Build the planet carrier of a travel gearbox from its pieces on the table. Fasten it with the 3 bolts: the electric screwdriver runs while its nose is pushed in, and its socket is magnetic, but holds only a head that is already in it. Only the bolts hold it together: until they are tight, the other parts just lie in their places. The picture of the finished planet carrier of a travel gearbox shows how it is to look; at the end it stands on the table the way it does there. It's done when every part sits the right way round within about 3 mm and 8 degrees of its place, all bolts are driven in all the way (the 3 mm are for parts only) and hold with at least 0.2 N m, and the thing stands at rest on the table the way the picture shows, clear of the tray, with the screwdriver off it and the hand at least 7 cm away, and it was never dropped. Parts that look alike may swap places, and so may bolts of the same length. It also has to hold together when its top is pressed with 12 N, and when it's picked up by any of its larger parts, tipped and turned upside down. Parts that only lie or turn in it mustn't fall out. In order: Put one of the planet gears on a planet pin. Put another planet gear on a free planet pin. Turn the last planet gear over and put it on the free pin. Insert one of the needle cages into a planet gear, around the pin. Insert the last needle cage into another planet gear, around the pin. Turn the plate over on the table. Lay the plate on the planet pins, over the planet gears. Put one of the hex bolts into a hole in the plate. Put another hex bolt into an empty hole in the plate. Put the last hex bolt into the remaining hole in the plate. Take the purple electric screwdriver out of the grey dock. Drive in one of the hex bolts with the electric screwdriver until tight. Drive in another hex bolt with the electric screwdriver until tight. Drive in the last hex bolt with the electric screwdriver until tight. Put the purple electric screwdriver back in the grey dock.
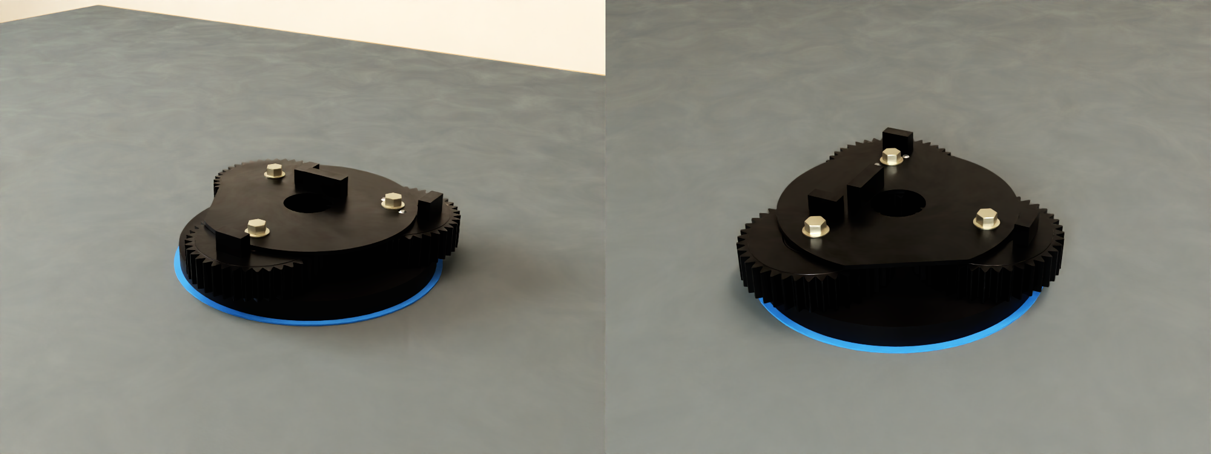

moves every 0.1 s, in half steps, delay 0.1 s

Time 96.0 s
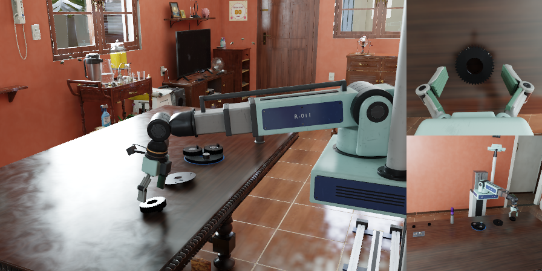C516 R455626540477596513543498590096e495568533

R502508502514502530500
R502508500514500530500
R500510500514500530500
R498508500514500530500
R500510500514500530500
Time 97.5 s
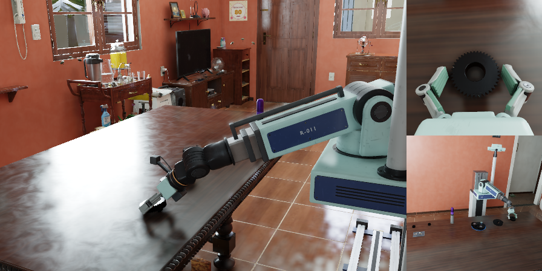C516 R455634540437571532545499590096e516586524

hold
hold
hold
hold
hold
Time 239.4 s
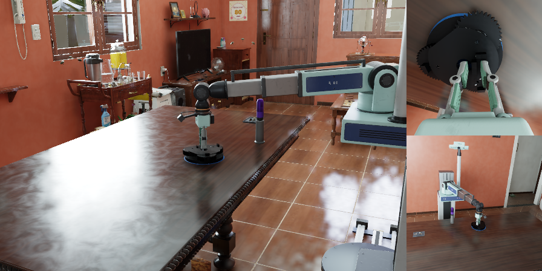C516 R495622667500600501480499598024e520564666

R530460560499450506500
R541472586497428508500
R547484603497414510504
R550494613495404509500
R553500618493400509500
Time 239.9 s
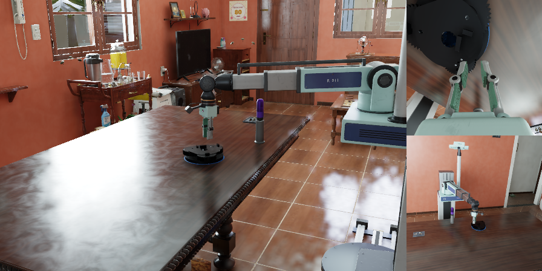C516 R502617682496600499441499581028e529559680

R555500620491398507500
R557498620491396507500
R558496625491396505500
R560496627489396505500
R562498627490396503500
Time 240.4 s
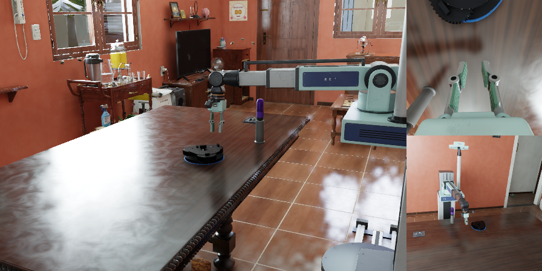C516 R513617705496599489404499527028e538559704

R562500627488396500500
R562502627488396498500
R562504627488396496500
R564506629490396497500
R566508630491394495504
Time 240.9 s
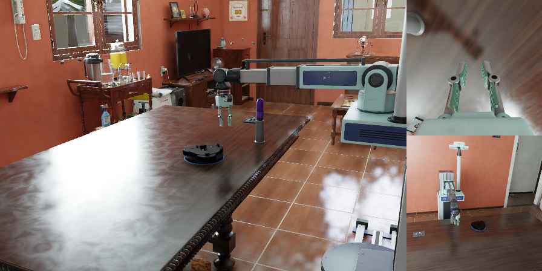C516 R524617730507598483408500461028e541560728

R566508630491394493500
R566506630491394491500
R566504628493396489500
R566504626495396489500
R565502623496396487500
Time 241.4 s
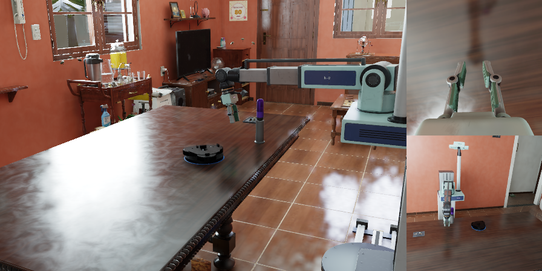C516 R538619757525596489460500408032e543562747

R563500623498396488500
R560498627500396488500
R558500631502396488500
R557502635504394488500
R557504638506394489500
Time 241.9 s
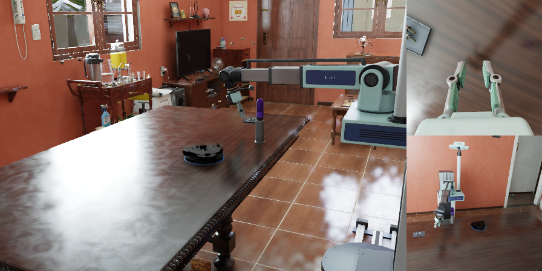C516 R548619779533594506520499402032e548564759

R557504637508394489500
R557502635509396489500
R557500633509396489500
R556500628513396490504
R554502624518400488500
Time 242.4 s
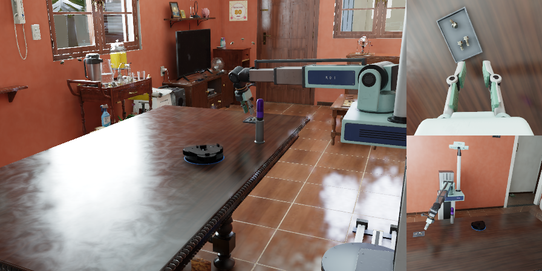C516 R559619805527591531577499436032e561566768

R549508615526406487500
R541518600538420485497
R532526579550436484500
R522534551563460484500
R511534526566478486500
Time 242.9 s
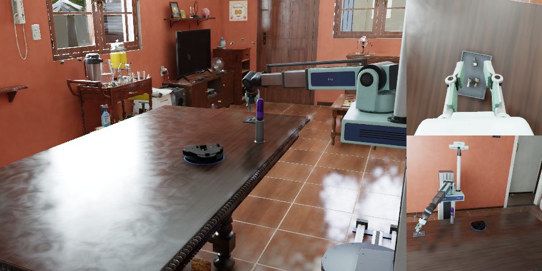C516 R567623824513575565598498482034e576575769

R501532510562490490500
R496524501549494494500
R494516499
hold
hold
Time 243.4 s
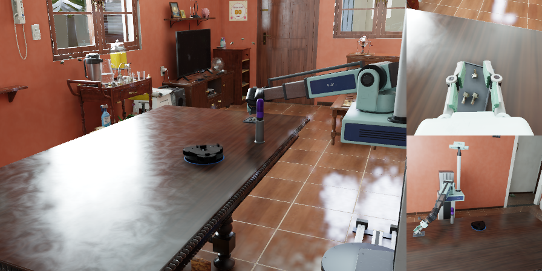C516 R567627824513556582599499485034e577590759

hold
hold
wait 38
R500502500500500500486
R503510496
R505522495502502500500
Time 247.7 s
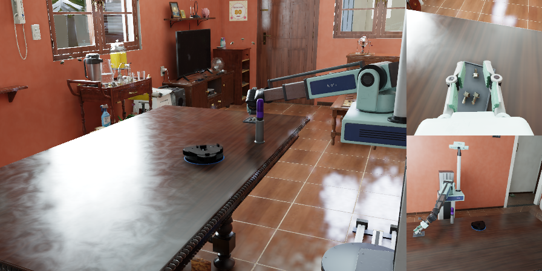C516 R567628824513555582599499485019e577590759

R505530495
R504530497
R502522498
R502512500
hold
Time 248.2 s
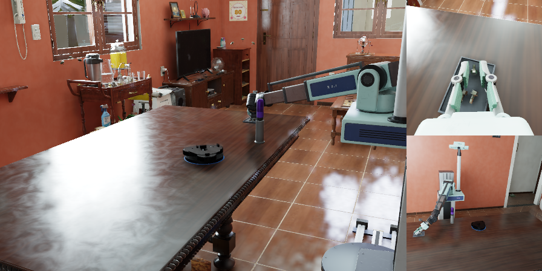C516 R567632823513554583599499484020e577595758

R500502500498500500480
hold
R500500500
hold
hold
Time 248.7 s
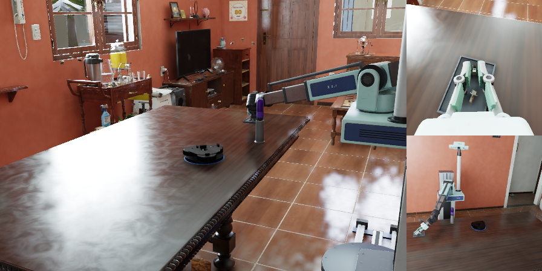C516 R567632824513555582599499484013e577595758

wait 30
R500498500498500500500
R500484500488500502500
R498468498473500505500
R497450494457500506500
R494438483444500509500
R485432462438498510500
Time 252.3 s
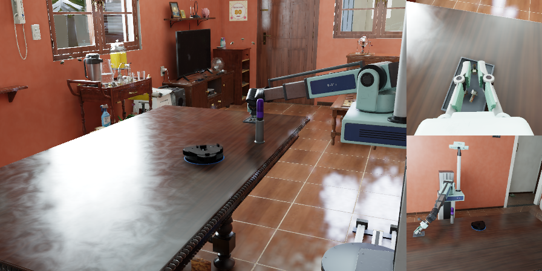C516 R567628823513566574599499484013e577583763

R474432438438498510500
R461444410448496509500
R454460389459496507500
R450480374471494504500
R449492366479496503500
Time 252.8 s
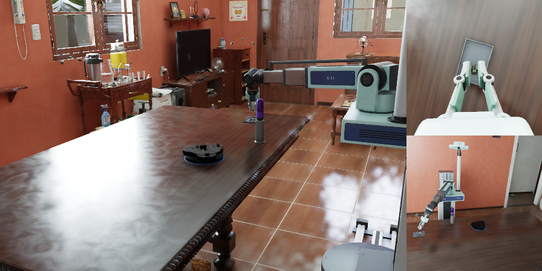C516 R562617809508588547599499485013e574565762

R445498364484496502500
R445500362488496500500
R447500362488496500500
R447500362488496500500
R445500366488496502500
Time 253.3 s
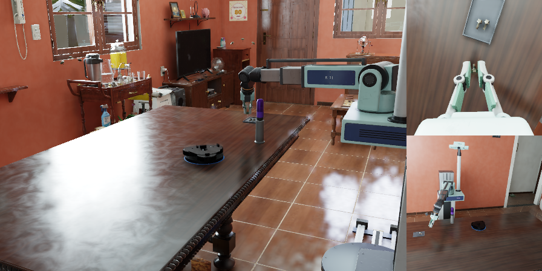C516 R551617781506592538599499489013e568562743

R441500367488496502500
R440500369490494503500
R443498367490494501500
R447498364490496501500
R447496362488496500500
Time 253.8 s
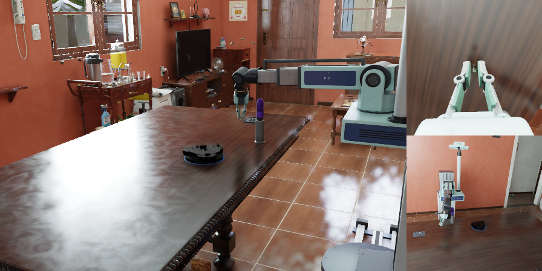C516 R541616758504595532600499492013e560561724

R448496358488496500500
R444496358488496500500
R446498358488496500500
R448498360488496502500
R446500360488496502500
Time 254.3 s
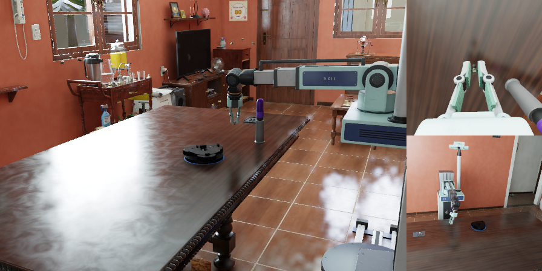C516 R531616731503597526600499494013e553560704

R444498360488494502500
R441498363488494500500
R443500367488494500500
R447500368488496500500
R449502368488496500500
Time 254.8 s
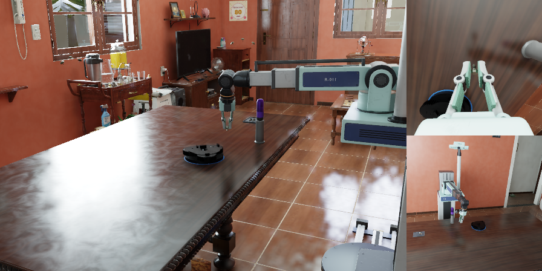C516 R520616705501598519600499498013e544559686

R447500362488496500500
R446498360490496501500
R444496358490496501500
R442496359490496501500
R443498363488496500500
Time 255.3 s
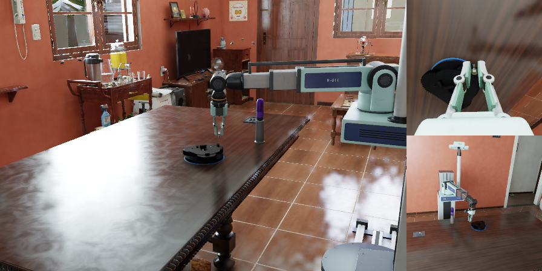C516 R510615679500599512600500500013e535558667

R442500369488496498500
R448504376488496498500
R452510387490496499500
R463520412492496501500
R476526440
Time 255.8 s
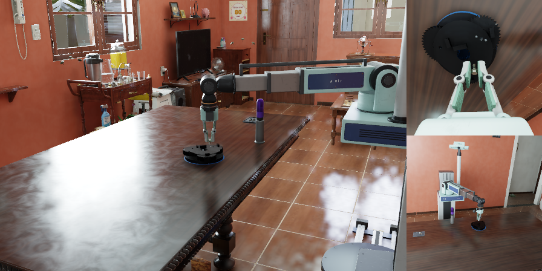C516 R499616653501600505600499503013e525559651

R486522470
R494514487
hold
hold
hold
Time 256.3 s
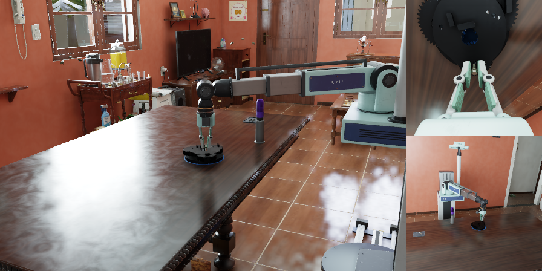C516 R497619649500600504600500504013e524561648

R500500500
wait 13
R500506500
R502510500
R502516502
R500516502
R500514502
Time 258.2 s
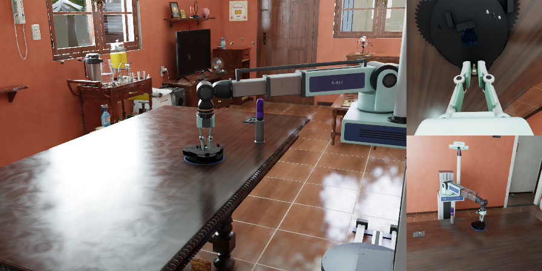C516 R498621650500600504600500504013e524563649

R498512500
R500510500
R500508498
R500506498
R501508496
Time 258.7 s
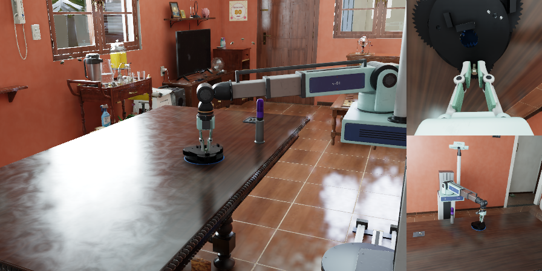C516 R498623650500600504600500504013e524564648

R501506496496500499500
R500504500486500498500
R499504504474500499500
R499506506464500497500
R499506508458500499500
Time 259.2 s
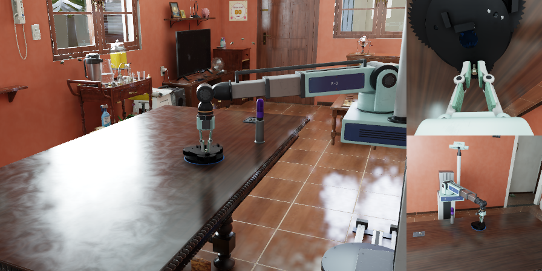C516 R498623650501600494600499504013e523564654

R499508508458500499500
R499508506462500499500
R499506504470500498500
hold
hold
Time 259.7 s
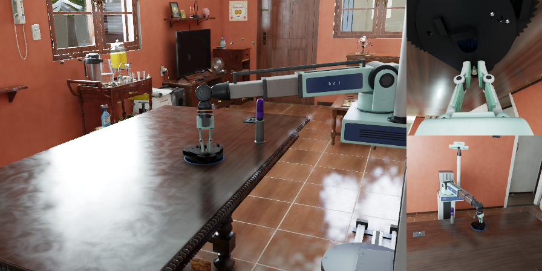C516 R497625651502596471600499504013e522568666

hold
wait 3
R500502500500500500514
R500502500500500500506
hold
hold
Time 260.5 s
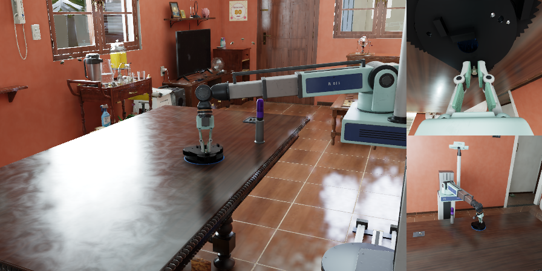C516 R498625651502595470600499504021e522568667

hold
hold
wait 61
R500488500
R500470500
R503446506500504500500
